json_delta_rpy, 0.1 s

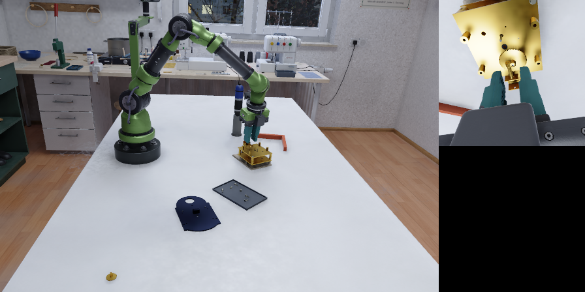R 421 -27 89, -3 19 -98, -91 -41 -5, 21. Camera 222 -1189 571, 7 91 -41, 100 -5 4

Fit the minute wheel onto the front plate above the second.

{"arm": {"position": {"x": -7.0, "y": -11.7, "z": 3.4}, "rotation": {"roll": -0.8, "pitch": -0.2, "yaw": -1.6}}}
